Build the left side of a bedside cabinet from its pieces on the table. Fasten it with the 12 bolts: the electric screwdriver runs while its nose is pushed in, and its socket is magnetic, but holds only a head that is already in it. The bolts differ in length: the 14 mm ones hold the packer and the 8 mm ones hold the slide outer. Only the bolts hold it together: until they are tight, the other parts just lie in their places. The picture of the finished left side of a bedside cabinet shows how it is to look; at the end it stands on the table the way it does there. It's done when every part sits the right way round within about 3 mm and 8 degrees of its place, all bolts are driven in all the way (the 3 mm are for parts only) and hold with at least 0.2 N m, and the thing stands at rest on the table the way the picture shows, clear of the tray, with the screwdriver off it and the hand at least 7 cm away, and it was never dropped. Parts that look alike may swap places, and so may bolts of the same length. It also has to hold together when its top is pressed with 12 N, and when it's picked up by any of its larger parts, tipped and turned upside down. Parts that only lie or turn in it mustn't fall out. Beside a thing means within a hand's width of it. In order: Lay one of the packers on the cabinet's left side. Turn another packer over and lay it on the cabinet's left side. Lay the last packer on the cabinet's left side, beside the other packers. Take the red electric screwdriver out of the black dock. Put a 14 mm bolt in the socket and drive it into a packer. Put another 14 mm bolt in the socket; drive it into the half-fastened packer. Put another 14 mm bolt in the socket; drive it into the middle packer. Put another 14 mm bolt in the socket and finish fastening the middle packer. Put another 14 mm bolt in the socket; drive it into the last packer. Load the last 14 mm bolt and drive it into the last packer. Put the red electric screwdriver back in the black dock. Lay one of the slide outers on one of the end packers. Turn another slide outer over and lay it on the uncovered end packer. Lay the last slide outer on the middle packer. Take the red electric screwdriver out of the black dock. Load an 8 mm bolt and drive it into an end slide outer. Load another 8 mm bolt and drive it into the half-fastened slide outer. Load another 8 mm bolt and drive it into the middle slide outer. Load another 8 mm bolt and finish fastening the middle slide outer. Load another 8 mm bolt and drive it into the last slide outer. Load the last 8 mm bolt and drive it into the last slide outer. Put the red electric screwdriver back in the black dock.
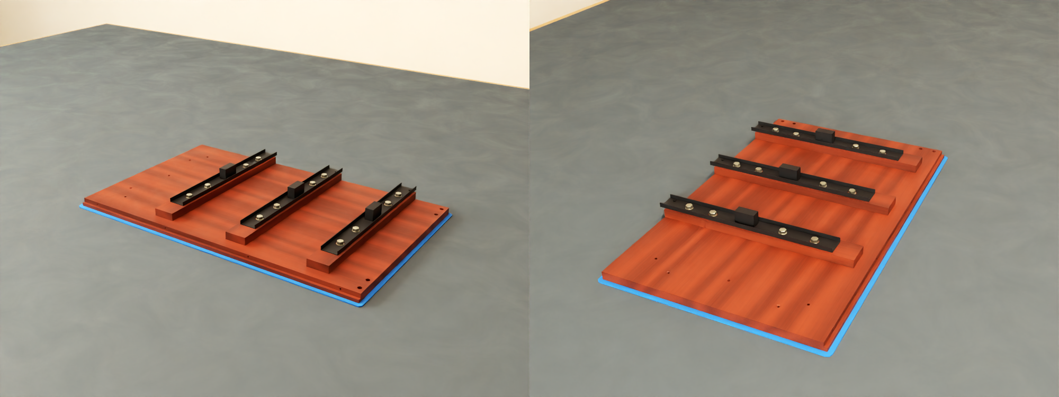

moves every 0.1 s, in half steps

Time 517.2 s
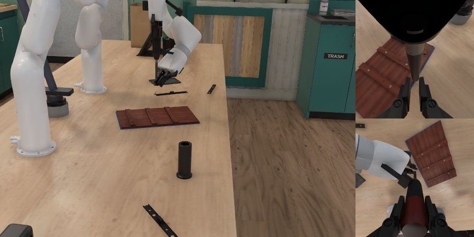C522 R480571652499600502478502403034e417520566 L482622655447565445429500570014e432518708

hold
hold
hold
hold
hold
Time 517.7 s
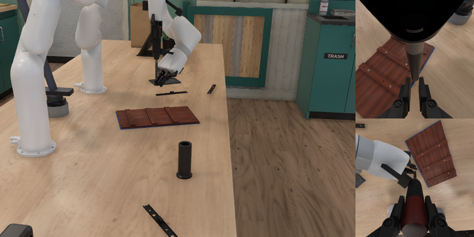C522 R480571652499600502478502403034e417520566 L482622655447565445428500570014e432518708

hold
hold
hold
hold
hold
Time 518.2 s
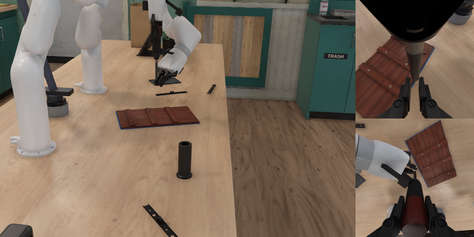C522 R480571652499600502478502403034e417520566 L482622655447565445428500570014e432518708

hold
hold
hold
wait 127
R500496500
R500490500
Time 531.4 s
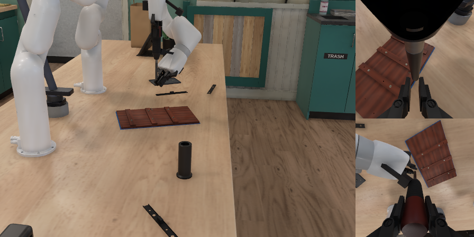C522 R480571652499600502478502403034e417520566 L482622655447565445428500570014e432518708

R498482498 L502500502
R499472496 L507500507
R499468485500504500500 L515500515500500498500
R497470465498508500500 L522502523503502495500
R496478440498514500500 L522504523506504489508
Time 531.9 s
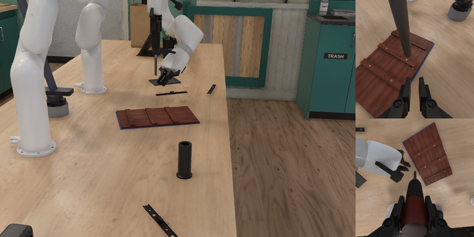C522 R479565646499600501474501403034e415519565 L485623658448567447429501571014e433518709

R494488419500518500500 L514508511515504476500
R492494407500522500500 L500512492522508462500
R491496400500522502500 L478518467533512447500
R489496400500522502500 L464522458541516437500
R492494398498524500500 L459518451546518434500
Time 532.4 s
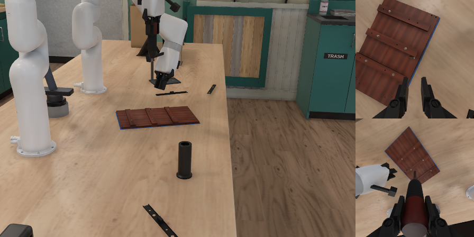C522 R477563622499600502456501410034e396512556 L482627653477593471439509579022e417513706

R491494402498524500500 L464516456545518438500
R492494398498524500500 L462516454544518444500
R494496399500522502500 L471512464536514452500
R492498396500522500500 L476508469527512465500
R493500401500522500500 L487502481516506479500
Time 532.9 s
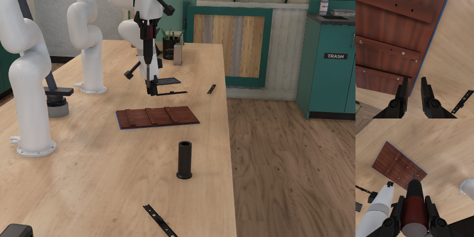C522 R475563596500600501438501421034e380511553 L475630644515599503452504588022e405511704

R491500411498520500500
R494500427498518502500 L498500498
R496498448498512500500
R498498469500506500500
R500498490500502500500
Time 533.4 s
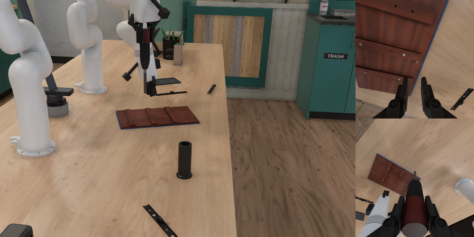C522 R473564582500600501430500429034e372511552 L475630643517598504453504588022e405511703

hold
hold
hold
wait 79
L500502500500500500504
L500506500
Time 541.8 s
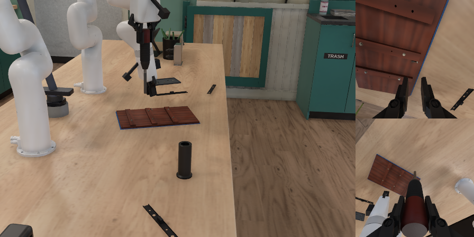C522 R474563582500600501430500429034e372511552 L475630643517598504453504588022e405511703

L502514502
L505526503500502500500
L509536504500504500500
L510544502
L508544502
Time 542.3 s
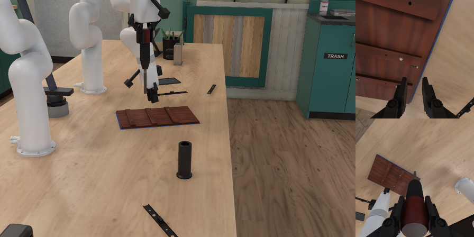C522 R474563582500600501430500429034e372511552 L476638644516599504454504589026e412512701

L504542501
L502536500
L500526498500502498500
L500518500
L498510500
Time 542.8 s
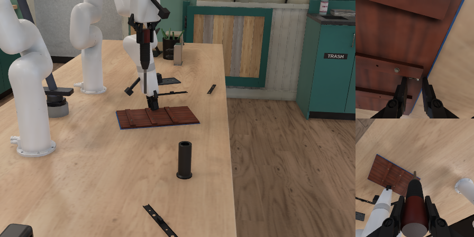C522 R474563582500600501430500429034e372511552 L477646644517598504455504589026e420514699

hold
L500504502
hold
hold
hold
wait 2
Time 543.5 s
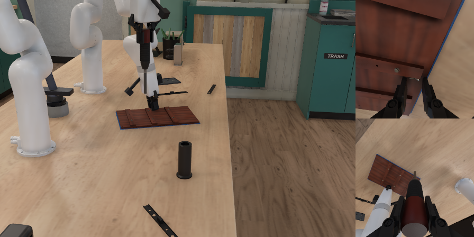C522 R474564582500600501430500429034e372511552 L477646644517598504455504589026e420514699

hold
hold
hold
hold
hold
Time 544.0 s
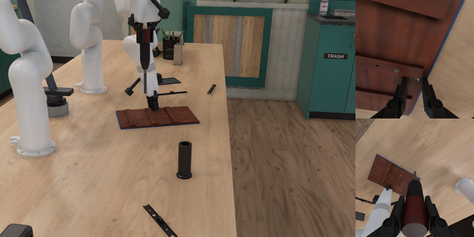C522 R474563582500600501430500429034e372511552 L477646644517598504455504589026e420514699

hold
hold
hold
hold
L501504504500500500488
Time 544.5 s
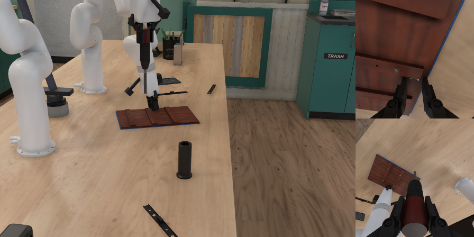C522 R474563582500600501430500429034e372511552 L477646644517598504455504589026e420514699

hold
hold
hold
hold
hold
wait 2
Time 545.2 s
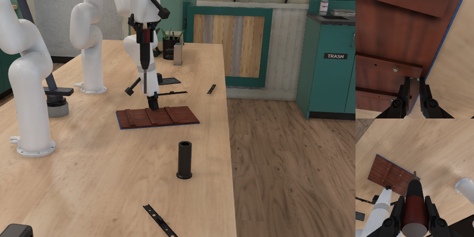C522 R474563582500600501430500429034e372511552 L477646644517598505455504589016e420514699

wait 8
L500502500
L502500500
L508496500
L515492499
L522490494
L524492493
L524496491
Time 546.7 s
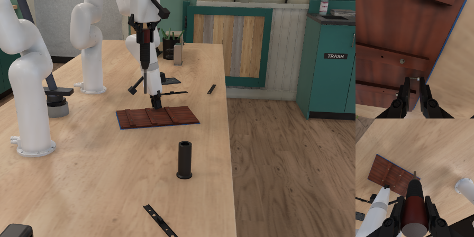C522 R474563582500600501430500429034e372511552 L481644643517598504455504589016e421515699

L520502492
L514504493
L507508495
L502508498
L502506498
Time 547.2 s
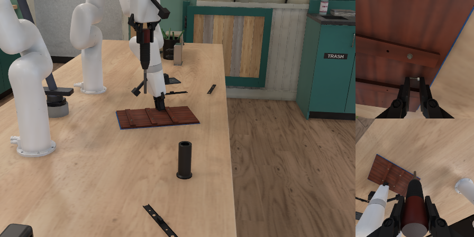C522 R474563582500600501430500429034e372511552 L484645642517598505455504589016e425516698

hold
hold
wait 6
L500500502500500500505
hold
hold
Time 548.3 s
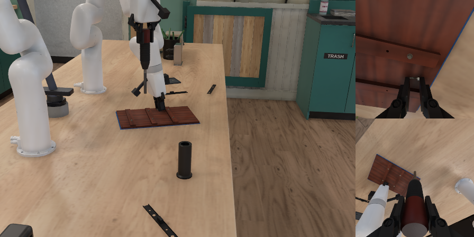C522 R474564582500600501430500429034e372511552 L484645642517598504455504589019e425516698

hold
hold
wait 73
L500498500
L500494498
L500484498500504500500
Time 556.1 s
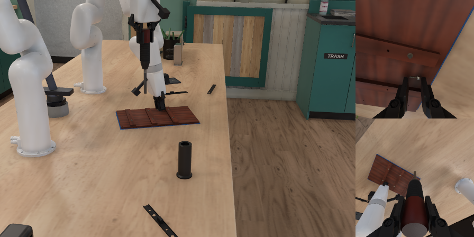C522 R474564582500600501430500429034e372511552 L484645642517598504455504589021e425516698

L498476500500510500487
L498472500500524502500
L498474500499542504500
L498474500499560504500
L496478499499572504500
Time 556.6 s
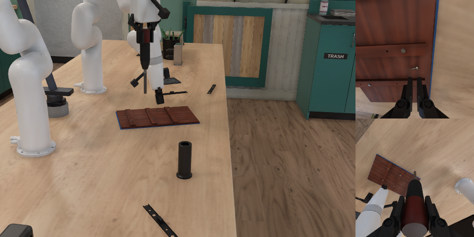C522 R474564582500600501430500429034e372511552 L483638642515599498489504599007e419514701

L496482501500578502500
L498480500498578500500
L496480499498582498500
L496480499496580497500
L496480499497576495500
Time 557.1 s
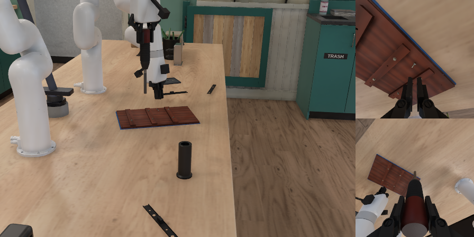C522 R474564582500600501430500429034e372511552 L483633642511598487556505583007e413512703

L496482499495568495500
L496486499497554495500
L500492500499536496500
L498494498498522498500
hold
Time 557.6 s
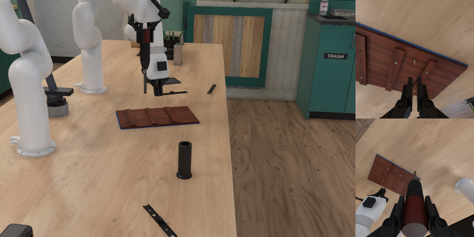C522 R474564582500600501430500429034e372511552 L482630641509598480582504557007e409511703

hold
hold
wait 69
L500502500
L500508500
L500516498500502500500
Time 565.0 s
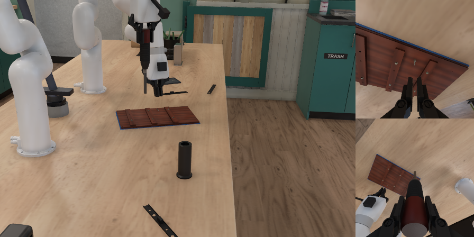C522 R474563582500600501430500429034e372511552 L482631641509598481582504557007e409511703

L503526495
L506534489500502500500
L506544489500504500500
L506546491500504498500e559516502
L503544495
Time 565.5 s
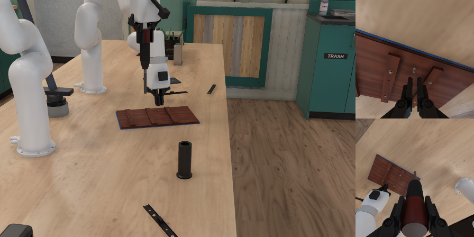C522 R474563582500600501430500429034e372511552 L483641639508598481584503555007e421514703

L501532494498502500500
L503522496
L502516500
L498510498
hold
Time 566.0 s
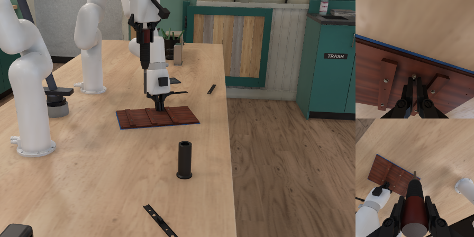C522 R474563582500600501430500429034e372511552 L483646639508598480584504554007e427516702

hold
hold
L500504500
hold
hold
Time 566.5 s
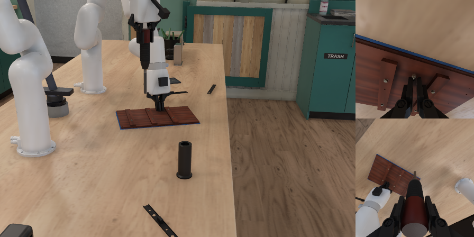C522 R474563582500600501430500429034e372511552 L484646639508598480584504554007e427516702

hold
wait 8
L498502500
L498500500500502500503
L498498500500502500503
L498498500500500500503
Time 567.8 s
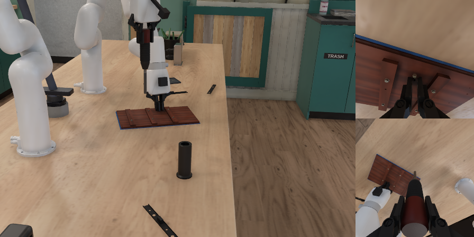C522 R474564582500600501430500429034e372511552 L483645638508598480584504553010e427516702

hold
hold
L500500500500500500497
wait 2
L500500500500500500505
hold
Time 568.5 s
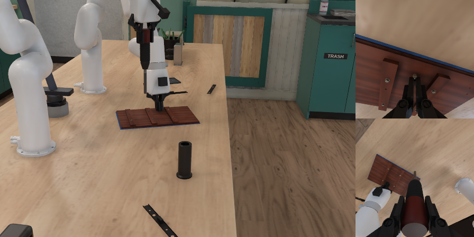C522 R474564582500600501430500429034e372511552 L483645638508598480584504554004e427516702

hold
hold
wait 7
L500500502
hold
L497500504
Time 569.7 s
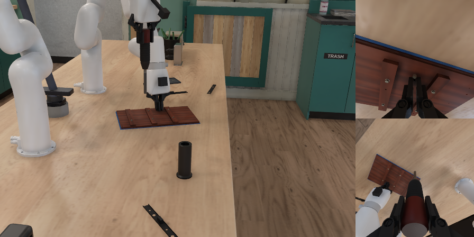C522 R474564582500600501430500429034e372511552 L483645639508598480584504554005e427516702

L497500504
L497502505
L499502504
L500504502
hold
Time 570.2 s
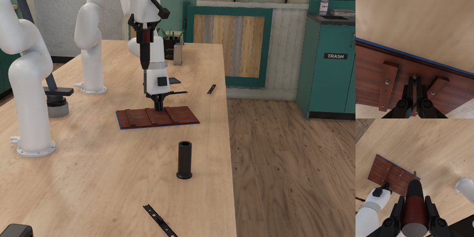C522 R474563582500600501430500429034e372511552 L483646639508598480584504554005e427516703

hold
L500502500500500500495
hold
hold
hold
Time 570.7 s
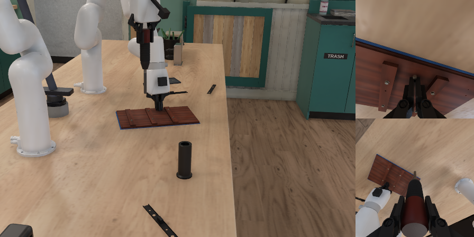C522 R474563582500600501430500429034e372511552 L483646639508598480584504554002e427516703

hold
hold
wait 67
L498500500
L498492500
L500480500
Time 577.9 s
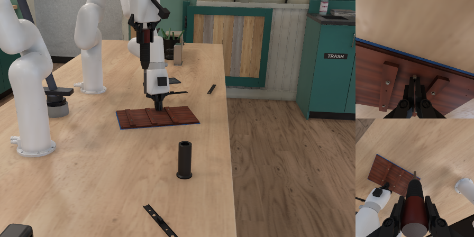C522 R474564582500600501430500429034e372511552 L482645639508598480584504554002e426516703

L502464500
L500456502500498502500
L501452504496490507500
L504458509490478518500
L505468515484466529500
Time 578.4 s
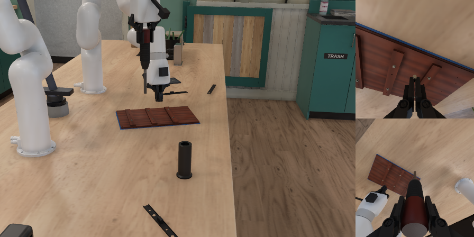C522 R474564582500600501430500429034e372511552 L483635640505597478580510560002e416513704

R499498504 L506478522482454541500
R499498516 L507484524480446549500
R497500536 L509488526481444555500
R496502560 L509490528484446558500
R496502583 L510488531490446561500
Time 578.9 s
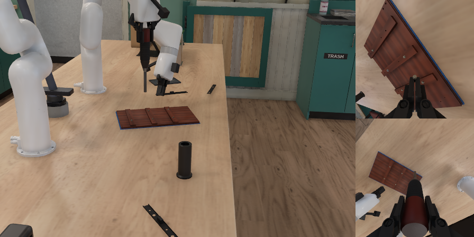C522 R473564589500600501430500429034e374511553 L484631646479589459534546582002e421513708

R496504601 L510488533493448566500
R496502609 L510488531497452567500
R496504611 L510490533500454569500
R497502607 L508490530504460572500
R497502607 L510490533508462573500
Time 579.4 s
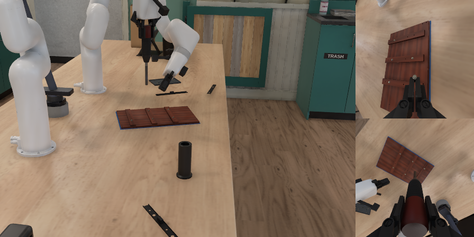C522 R472565616500600500430500429034e386511554 L487627654454568442468548582002e435520716

R496502609 L508488530509466575500
R498504604 L507488528512472574500
R503508598 L502490523513476568500e555548529
R509510586 L492490509511484555500
R517508567 L481494492507490538500
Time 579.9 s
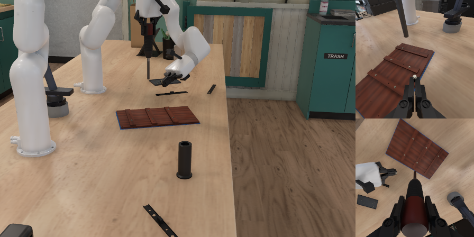C522 R473567641499600500430500429034e405514560 L487624659437540434431508572002e449530723

R525510550 L474496478504496521500
R524510533 L474500476502498509500
R516508520 L480500478
R508502512 L490500488
R503500505
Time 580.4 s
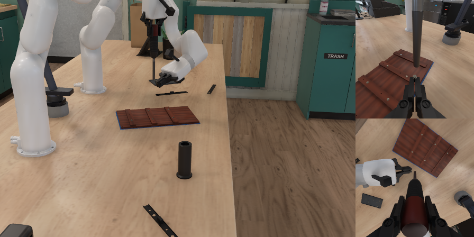C522 R477570650499600501430500429034e415519565 L482623654434535433429500570002e449530721

hold
hold
hold
R500498500
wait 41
R502498500
R505500503
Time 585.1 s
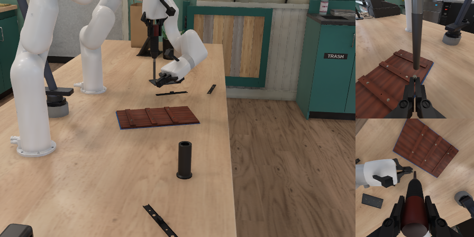C522 R478570650500600501430500429034e415519565 L482623654434535433429500570002e448530721

R509502506
R513506509
R511506506
R507506504
R504502503
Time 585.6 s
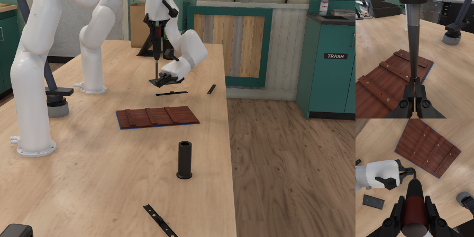C522 R480571652500600501430500429034e417520566 L482623654434535433429500570002e448530721

hold
R500502500
hold
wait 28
R498500498
R499500496
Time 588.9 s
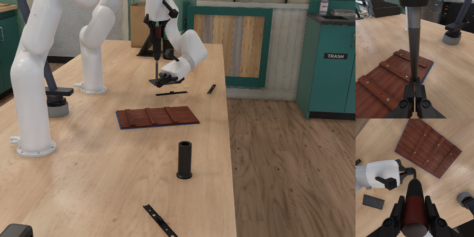C522 R480572652500600501430500429034e417520566 L482623654435536433429500570002e448530721

R499502496
R502500500
hold
R500500502
R498500500
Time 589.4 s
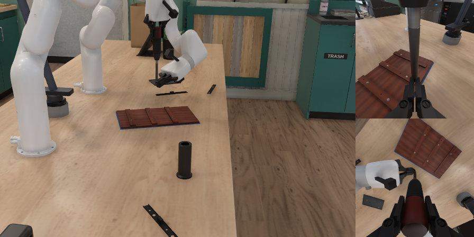C522 R480572652499600501430500429034e417520566 L482623654435536433429500570002e448530721

R500500498
R503500496
R502500498
R500500502498490500500
R498500502498460500500
